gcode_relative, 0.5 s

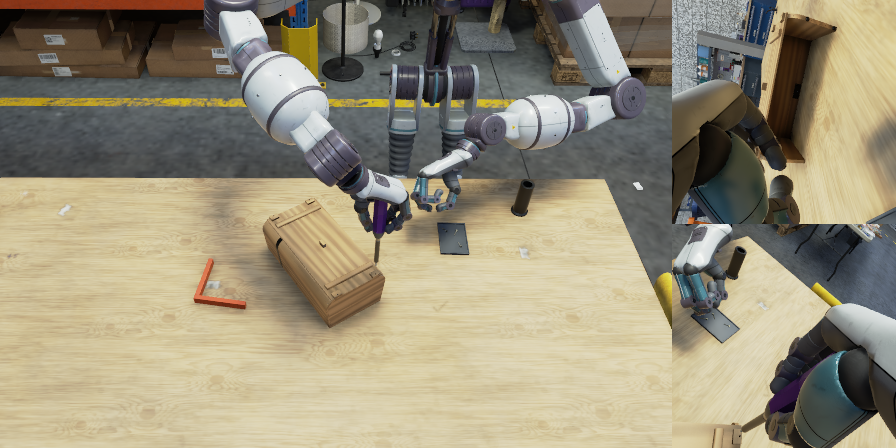R 679 -224 287, 0 -3 -100, -19 98 -3, 20, tips 22 37 153, 33 76 154, 9 79 154. L 487 -59 123, 68 -5 -73, -11 98 -17, 0, tips 24 -43 133, 27 -73 135, 9 -54 93. Base. Camera 1587 -331 1260, -68 1 -73, 1 100 1

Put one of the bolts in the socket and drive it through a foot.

T1 G91 G1 X3.8 Y-0.8 Z-14.7 A0.1 B-0.2 C-0.2 S5.4
T1 M100 (middle) 0.8 -1.2 -1.0
T2 G91 G1 X9.5 Y36.4 Z-27.4 A0.5 B19.5 C4.1 S0.0
